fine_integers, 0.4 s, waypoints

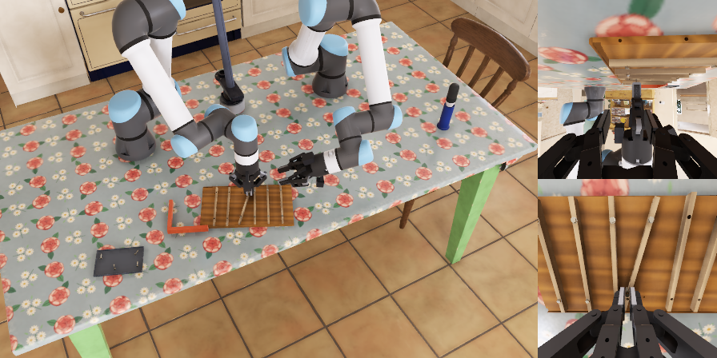R 482 -135 810, 1 0 -100, -40 -92 -1, 6. L 512 -17 853, -39 -84 -37, 90 -43 1, 48. Camera 1603 -565 2151, -62 28 -73, 42 91 -1
48154,-13533,81047,-30697,6435,-130,581,51158,-1668,85264,18584,11745,-12488,4779

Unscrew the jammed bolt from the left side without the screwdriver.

47869,-14173,81045,-30710,6444,-119,1,51149,-1687,85268,18587,11736,-12502,4779
